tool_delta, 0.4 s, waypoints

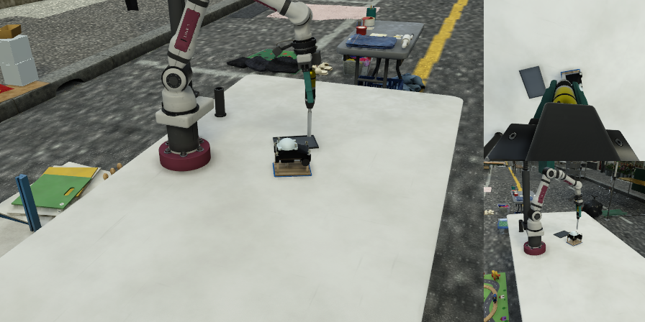R 189 543 1409, 15 99 -4, -26 0 -97, 31. Camera 1535, -2 47 88, 100 4 0

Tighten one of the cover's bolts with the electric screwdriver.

R495501507500501500470
